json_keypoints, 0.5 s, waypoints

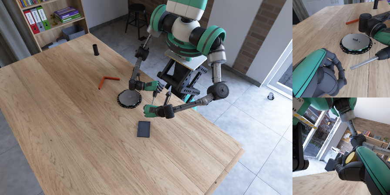R 310 75 820, -55 52 -65, -36 56 75, 0, tips 35 64 103, 20 38 68, 6 36 68, -9 32 62, -22 31 60. L 510 153 830, -36 -30 -89, -56 83 -5, 0, tips 19 -41 106, 20 -54 107, 7 -45 63, -10 -43 56, -22 -42 51. Base. Camera 1036 639 1774, -46 -47 -75, -72 69 1
{"right": {"points": [376.7, 13.0, 898.5, 313.7, 69.6, 812.9, 306.6, 80.7, 827.9], "thumb": [35.1, 63.7, 102.8], "index": [20.1, 37.6, 67.8], "middle": [5.6, 36.4, 67.6], "ring": [-9.3, 32.3, 62.4], "little": [-22.0, 31.3, 60.1]}, "left": {"points": [553.0, 188.0, 936.5, 504.5, 160.9, 829.7, 515.6, 144.3, 830.8], "thumb": [19.3, -41.1, 105.6], "index": [19.7, -53.8, 107.1], "middle": [6.5, -45.0, 63.1], "ring": [-10.0, -42.8, 55.8], "little": [-21.5, -41.5, 50.7]}, "base": [0.0, 0.0, 0.000]}

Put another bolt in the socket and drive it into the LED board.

{"right": {"points": [376.4, 12.8, 899.6, 313.9, 69.4, 813.6, 306.7, 80.5, 828.5], "thumb": [34.4, 65.1, 102.0], "index": [20.8, 43.7, 56.8], "middle": [5.3, 44.3, 59.6], "ring": [-10.4, 44.2, 55.4], "little": [-21.0, 41.3, 49.0]}, "left": {"points": [580.2, 150.1, 914.9, 491.2, 161.0, 834.5, 499.9, 145.5, 825.2], "thumb": [19.3, -45.1, 102.6], "index": [20.1, -48.9, 104.1], "middle": [6.5, -45.0, 63.0], "ring": [-10.1, -42.6, 55.9], "little": [-20.8, -40.6, 51.5]}}
